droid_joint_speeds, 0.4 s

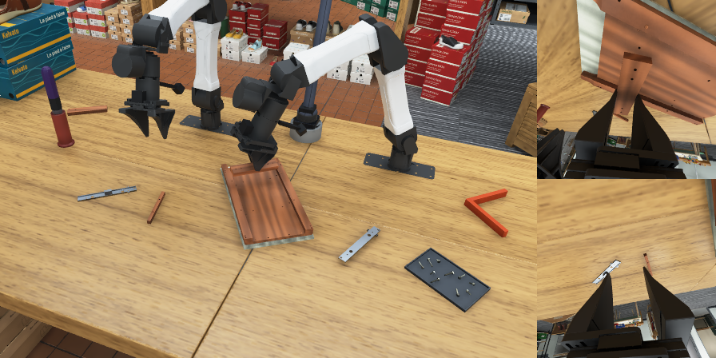R joints -6 -7 111 55 83 -7, 348 -312 122, 36 9 -93, -6 100 7, 49. L joints 51 22 90 44 84 6, 314 -45 75, 18 -38 -91, 73 67 -14, 27. Camera 1211 289 725, -77 -26 -59, -34 94 3

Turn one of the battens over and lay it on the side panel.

[-0.10, 0.32, -0.28, 0.37, 0.24, 0.13, 0.35, 0.18, 0.00, 0.05, -0.02, 0.25, -0.38, 0.77]
